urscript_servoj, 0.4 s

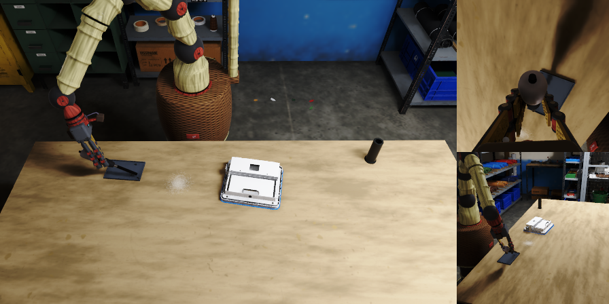R joints 43 16 31 90 27 49 14, 505 -314 863, 20 27 -94, -94 -23 -26, 29. Torso joints 124. Base. Camera 1373 171 1893, -66 0 -75, 0 100 0
servoj([0.7510, 0.2731, 0.5343, 1.5637, 0.4639, 0.8603, 0.2360])
rq_move(199)
set_torso([0.124])
set_base([0.000, 0.000, 0.0000])

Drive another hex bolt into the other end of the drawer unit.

servoj([0.8259, 0.1275, 0.5776, 1.7633, 0.5611, 0.7146, 0.6100])
rq_move(255)
